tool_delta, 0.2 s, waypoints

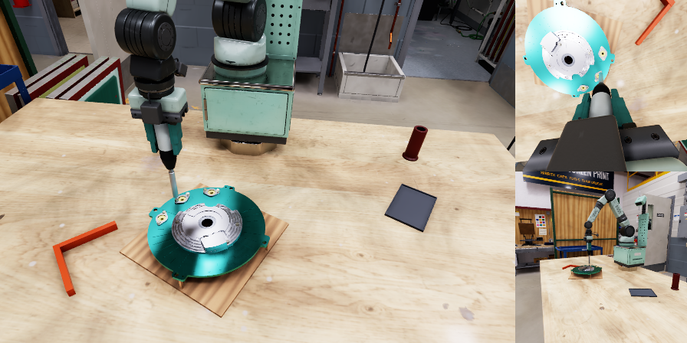R -176 388 564, 0 100 1, -99 0 13, 35. Camera 600, 2 62 78, 100 -3 0

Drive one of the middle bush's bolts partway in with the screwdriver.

R500500502500500500465
